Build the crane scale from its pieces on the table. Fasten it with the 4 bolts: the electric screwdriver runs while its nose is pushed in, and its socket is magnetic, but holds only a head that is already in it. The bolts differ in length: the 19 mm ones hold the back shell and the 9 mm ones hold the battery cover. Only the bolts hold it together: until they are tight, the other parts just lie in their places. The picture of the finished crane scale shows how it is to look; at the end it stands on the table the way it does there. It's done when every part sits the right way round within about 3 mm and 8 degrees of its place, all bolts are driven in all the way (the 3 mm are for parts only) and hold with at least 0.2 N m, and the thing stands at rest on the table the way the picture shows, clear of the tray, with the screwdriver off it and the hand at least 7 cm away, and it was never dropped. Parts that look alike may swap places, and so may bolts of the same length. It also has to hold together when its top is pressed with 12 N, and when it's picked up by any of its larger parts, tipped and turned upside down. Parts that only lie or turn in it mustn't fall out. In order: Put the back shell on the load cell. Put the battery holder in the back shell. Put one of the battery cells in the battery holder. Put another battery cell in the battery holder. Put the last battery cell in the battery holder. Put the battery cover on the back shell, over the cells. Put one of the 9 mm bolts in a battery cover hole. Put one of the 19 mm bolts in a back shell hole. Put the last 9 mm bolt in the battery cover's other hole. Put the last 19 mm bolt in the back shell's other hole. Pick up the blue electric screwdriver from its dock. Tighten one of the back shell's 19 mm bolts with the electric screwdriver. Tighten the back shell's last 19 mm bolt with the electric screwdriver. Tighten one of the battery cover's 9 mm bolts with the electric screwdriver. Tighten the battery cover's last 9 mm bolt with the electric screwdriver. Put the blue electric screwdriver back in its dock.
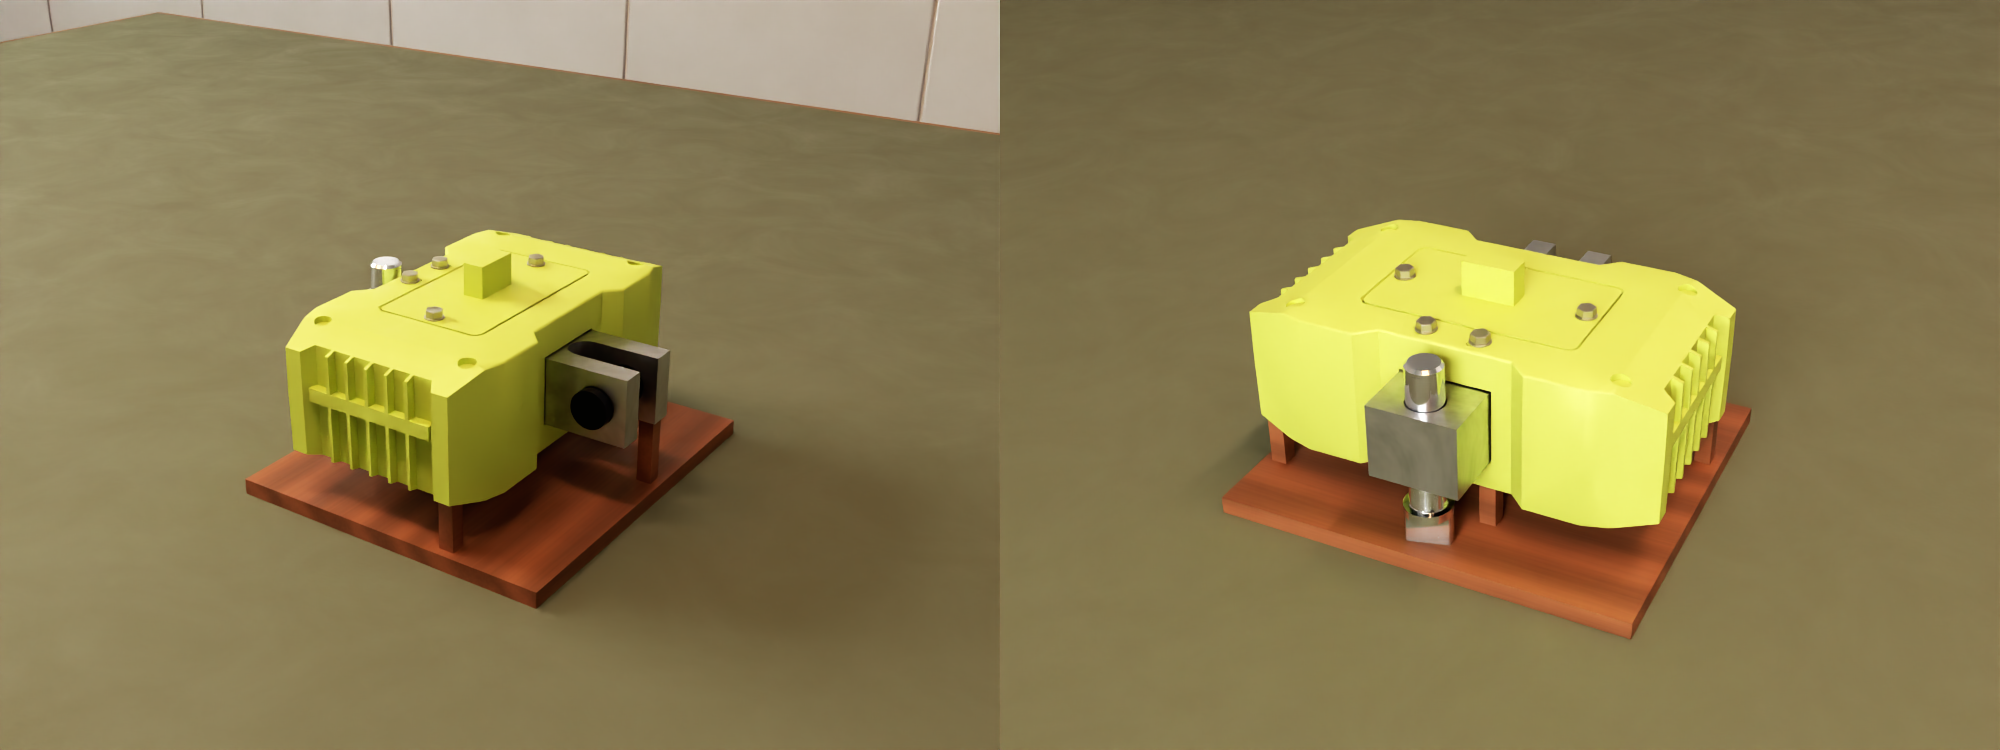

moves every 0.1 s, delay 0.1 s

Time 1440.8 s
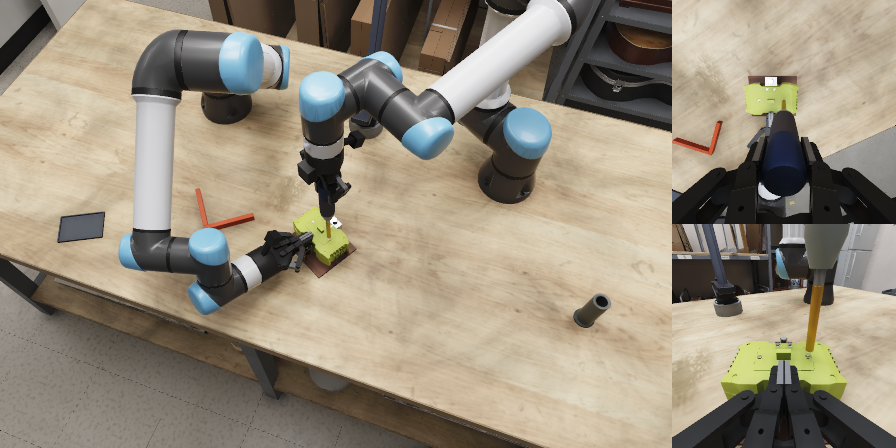C559 R480781415575521563565500424000 L492733415500600499565499424035

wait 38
L500500500
L500502500
L500504500
L500504500
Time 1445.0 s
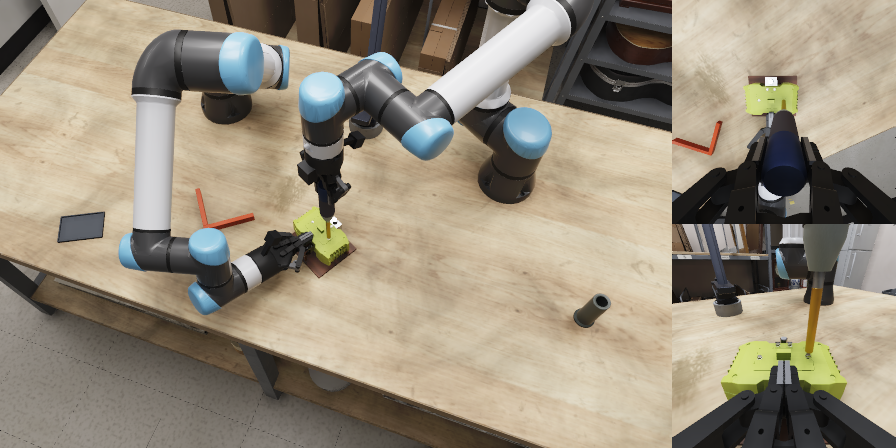C559 R480781415575521563565500424000 L492735415500600499565499424035

L500504500
L500504500
hold
L500503500
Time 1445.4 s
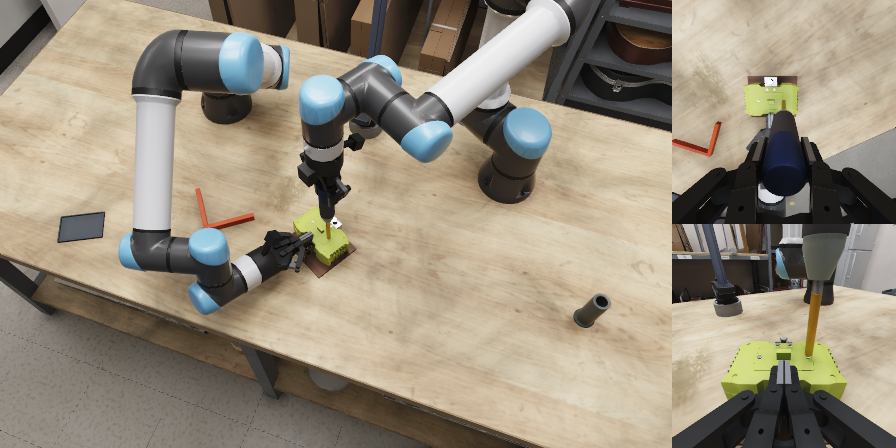C559 R480781415575521563565500424000 L492736415500600499565499424035

hold
hold
L500503500
hold
L500503500
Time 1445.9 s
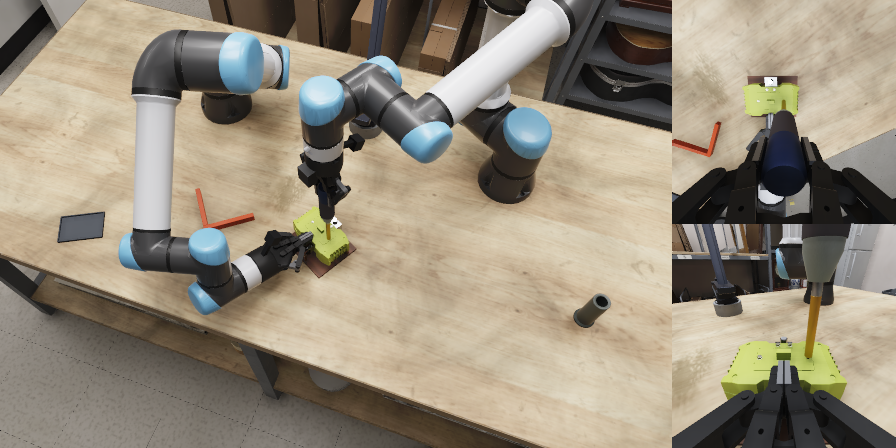C559 R480781415575521563565500424000 L492736415500600500565499424035

L500503500
hold
L500503500
L500504501
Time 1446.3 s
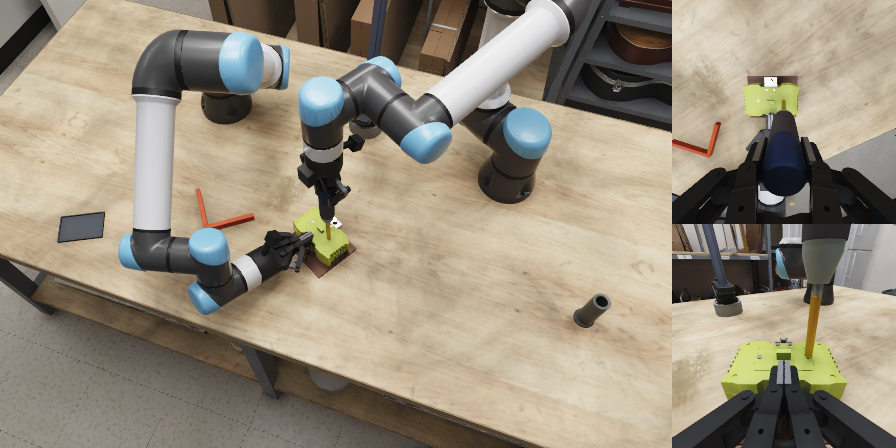C559 R480781415575521563565500424000 L492736415501600500565499424035

hold
hold
hold
L500503500
